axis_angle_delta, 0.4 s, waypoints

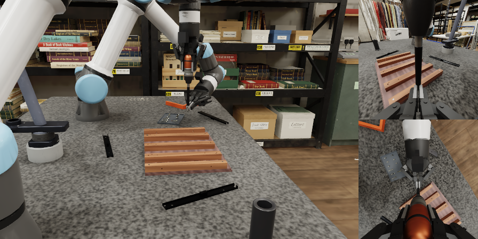R 470 211 260, 0 -1 -100, 81 -59 1, 34. L 485 231 100, -53 -77 -34, -82 57 0, 2. Camera 337 -841 379, 9 95 -30, 100 -9 1

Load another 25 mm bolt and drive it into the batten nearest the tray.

right position: 0.0 0.0 0.1; rotation: 0.03 0.03 1.00 5.2; gripper: 2.5
left position: 0.0 0.0 0.0; rotation: -0.47 0.86 -0.19 0.1; gripper: 0.0
